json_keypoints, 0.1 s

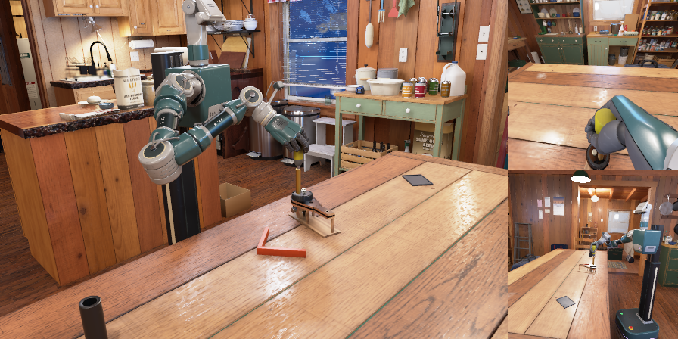R 506 -119 227, 27 53 -81, 88 -47 -1, 0, tips 12 40 123, 22 47 124, 7 48 122, -10 44 56, -22 42 51. Base. Camera 966 -1267 558, -46 83 -30, 88 47 -4
{"arm": {"points": [473.0, -181.7, 323.6, 496.8, -113.9, 227.0, 514.5, -123.3, 226.8], "thumb": [12.5, 39.6, 122.9], "index": [21.6, 46.6, 123.8], "middle": [7.4, 47.6, 122.1], "ring": [-10.4, 43.7, 55.7], "little": [-21.8, 41.8, 50.6]}, "base": [0.0, 0.0, 0.000]}

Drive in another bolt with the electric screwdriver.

{"arm": {"points": [473.1, -180.8, 332.5, 497.1, -112.8, 236.1, 514.8, -122.1, 235.9], "thumb": [9.2, 64.9, 111.7], "index": [19.1, 33.5, 117.5], "middle": [4.5, 38.6, 116.2], "ring": [-10.2, 43.5, 56.8], "little": [-21.3, 41.8, 50.7]}, "base": [0.1, -0.1, 0.000]}
